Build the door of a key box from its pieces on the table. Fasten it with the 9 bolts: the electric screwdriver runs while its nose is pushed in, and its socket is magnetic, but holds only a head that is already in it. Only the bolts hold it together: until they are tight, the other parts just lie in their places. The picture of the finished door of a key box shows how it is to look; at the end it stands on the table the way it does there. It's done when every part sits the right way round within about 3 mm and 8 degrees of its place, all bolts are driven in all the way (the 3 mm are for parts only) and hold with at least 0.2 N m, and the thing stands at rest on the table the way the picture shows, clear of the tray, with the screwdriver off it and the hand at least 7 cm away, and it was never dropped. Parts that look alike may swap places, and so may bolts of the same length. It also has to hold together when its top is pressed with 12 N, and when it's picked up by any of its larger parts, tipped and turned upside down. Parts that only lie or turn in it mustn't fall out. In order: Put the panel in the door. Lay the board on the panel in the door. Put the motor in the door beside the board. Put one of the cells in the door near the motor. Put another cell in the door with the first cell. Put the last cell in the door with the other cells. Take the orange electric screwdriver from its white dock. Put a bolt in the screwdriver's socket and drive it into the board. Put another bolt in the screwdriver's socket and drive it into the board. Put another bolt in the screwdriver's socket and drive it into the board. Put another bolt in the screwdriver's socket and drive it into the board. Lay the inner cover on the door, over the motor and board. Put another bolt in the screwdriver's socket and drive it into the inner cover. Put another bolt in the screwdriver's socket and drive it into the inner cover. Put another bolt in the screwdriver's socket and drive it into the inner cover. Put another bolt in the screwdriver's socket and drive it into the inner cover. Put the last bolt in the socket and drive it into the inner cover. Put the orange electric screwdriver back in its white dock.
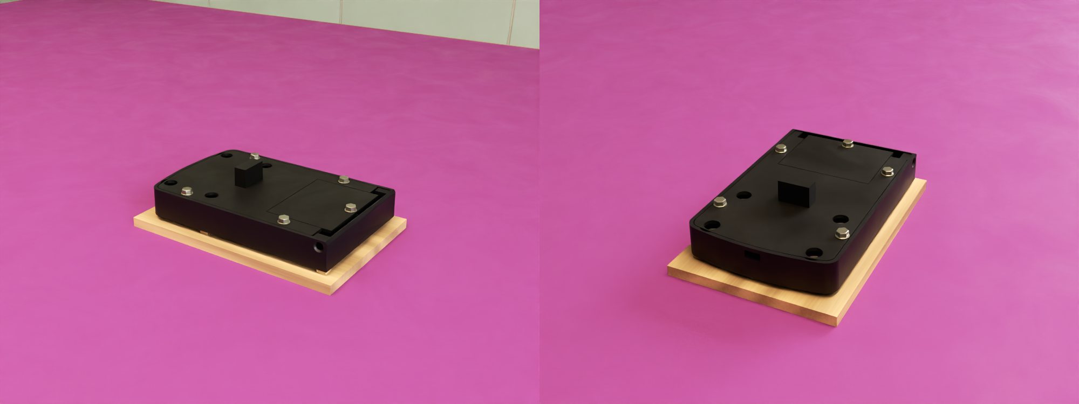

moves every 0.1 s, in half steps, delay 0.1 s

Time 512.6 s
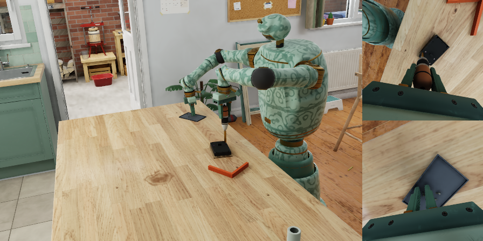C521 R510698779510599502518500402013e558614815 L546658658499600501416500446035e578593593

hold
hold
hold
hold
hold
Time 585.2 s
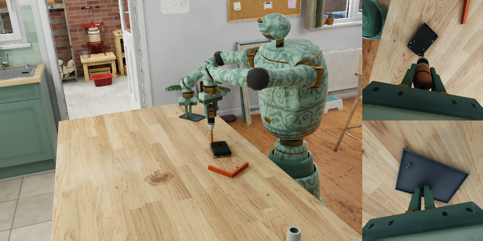C521 R502699769499600490599500489009e557617814 L529656657499600502416500446034e574595599

L503506501
L502508499
L500508500
L500510500
L500508500
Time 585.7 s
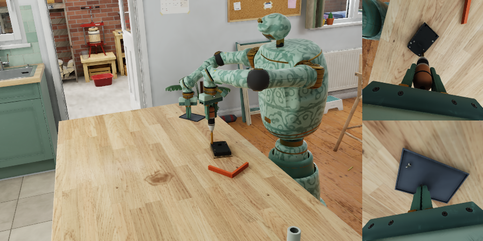C521 R502699769498600490599501489002e557617814 L530657657499600502416500446034e574596599

hold
R500498500
R498488501 L500506500
R499470498500498500500
R502450490499494503500 L500506500
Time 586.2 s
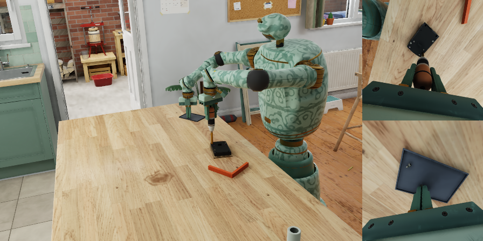C521 R502698769499600490599500489002e557617814 L529658657499600502416500446034e574596599

R504444473496482509500
R511462445490462516500
R514482426489446523500
R513490419489440528500 L500508500
R514492417491440531500
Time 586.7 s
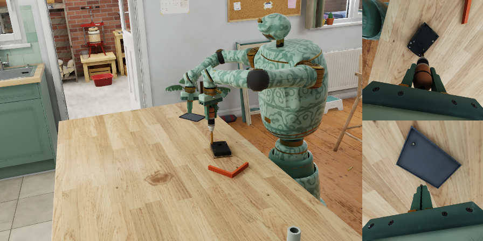C521 R504687758490598483598513516002e559615816 L529658657499600502416500446034e574596599

R512492418492440533500
R510492419495442534500 L500508500
R510494419498442537500
R510494419499444538500
R513496419500446540500e479514481
